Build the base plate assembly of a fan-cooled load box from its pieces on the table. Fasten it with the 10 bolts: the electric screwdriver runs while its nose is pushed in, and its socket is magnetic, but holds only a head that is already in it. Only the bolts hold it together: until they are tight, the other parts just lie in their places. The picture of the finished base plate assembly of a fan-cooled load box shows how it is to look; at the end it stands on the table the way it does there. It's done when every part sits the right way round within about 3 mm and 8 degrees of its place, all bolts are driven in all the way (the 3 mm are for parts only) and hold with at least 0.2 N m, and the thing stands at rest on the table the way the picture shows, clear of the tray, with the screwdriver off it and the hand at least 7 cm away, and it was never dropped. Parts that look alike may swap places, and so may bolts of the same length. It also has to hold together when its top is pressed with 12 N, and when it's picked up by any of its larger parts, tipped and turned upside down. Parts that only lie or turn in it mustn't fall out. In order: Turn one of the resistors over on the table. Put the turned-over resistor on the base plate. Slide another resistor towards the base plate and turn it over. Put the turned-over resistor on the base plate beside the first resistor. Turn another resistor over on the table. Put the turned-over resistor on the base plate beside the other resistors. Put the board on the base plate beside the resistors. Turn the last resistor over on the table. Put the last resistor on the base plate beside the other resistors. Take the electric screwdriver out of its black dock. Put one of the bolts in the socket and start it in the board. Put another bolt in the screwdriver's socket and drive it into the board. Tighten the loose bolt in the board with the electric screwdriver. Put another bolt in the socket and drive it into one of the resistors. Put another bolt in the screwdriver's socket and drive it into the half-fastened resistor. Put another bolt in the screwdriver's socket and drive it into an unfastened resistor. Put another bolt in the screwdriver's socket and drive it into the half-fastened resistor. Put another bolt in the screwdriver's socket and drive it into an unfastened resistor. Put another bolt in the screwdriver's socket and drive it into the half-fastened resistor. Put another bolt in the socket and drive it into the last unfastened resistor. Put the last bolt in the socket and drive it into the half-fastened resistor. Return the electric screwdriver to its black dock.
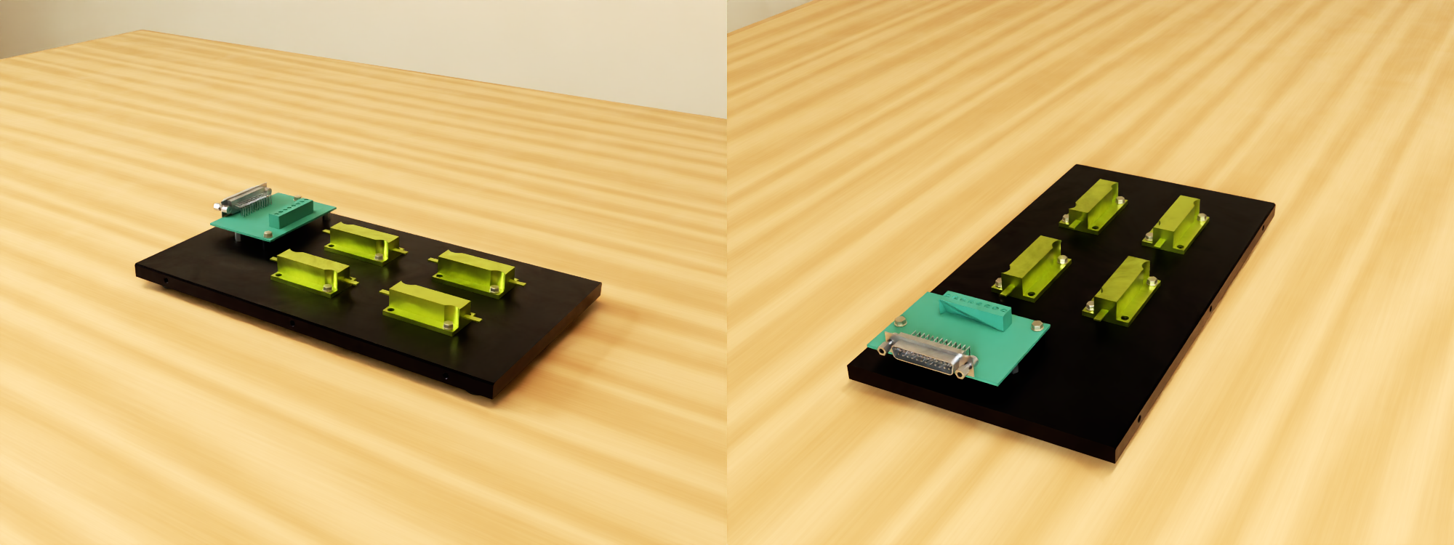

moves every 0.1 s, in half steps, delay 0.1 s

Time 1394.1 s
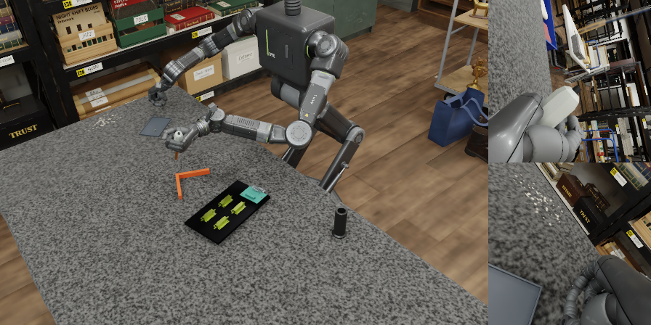C538 R388778720500600500410500543000t518542606i519552607m507545563r490543556l478542551e451731779 L418724581404475490500463593000t534435602i520459564m505461565r490465560l478467558e538741597

Lr500492494
Lm500492495
hold
Li501494493
hold
hold
Lm500492495
hold
Lr498492494
hold
Ll500493493
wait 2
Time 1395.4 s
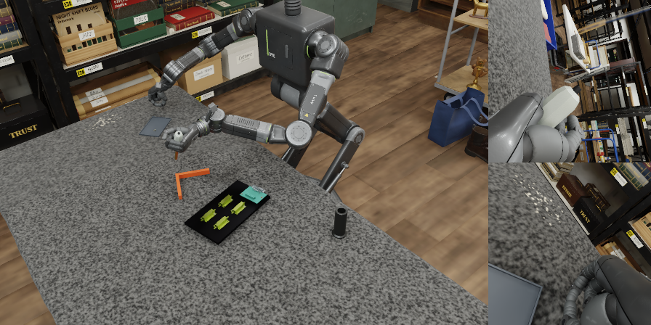C538 R388778720500600500410500543000t518542606i519552607m507545563r490543556l478542551e451731779 L418724581404475490500463593000t534435602i521459564m506461565r490465560l478467558e538741597

hold
hold
Lm499492495
hold
Ll500494492
hold
hold
Li500494493
Lr499492495
hold
hold
Lm500492494l500494491
Lr500492494
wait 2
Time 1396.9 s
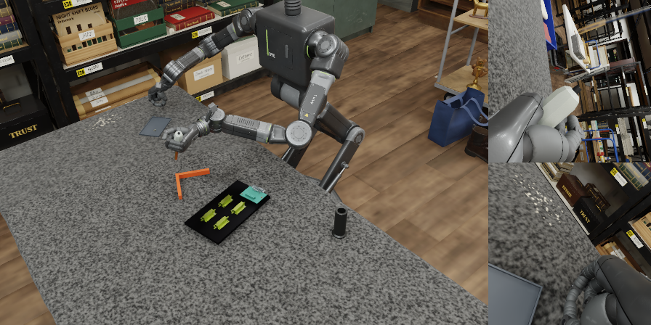C538 R388778720500600500410500543000t518542606i519552607m507545563r490543556l478542551e451731779 L418724581404475490500463593000t534435602i520459564m505461565r490465561l478467558e538741597

hold
hold
hold
hold
Lm500492495r498492494
hold
hold
hold
hold
hold
Li500493494
Lr499492495
hold
Lm500491495
hold
hold
hold
hold
hold
hold
Li501494493
Lm499492495l501493492
hold
hold
hold
hold
Ll500494492
Lr499492494
hold
hold
hold
hold
hold
hold
hold
hold
Lm500492495
hold
hold
hold
Li500493493
hold
hold
hold
Ll500494492
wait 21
Ll500493492
Lm500492495
hold
hold
hold
hold
hold
Lr500492494
hold
hold
Li501494493
hold
Lr499492495
hold
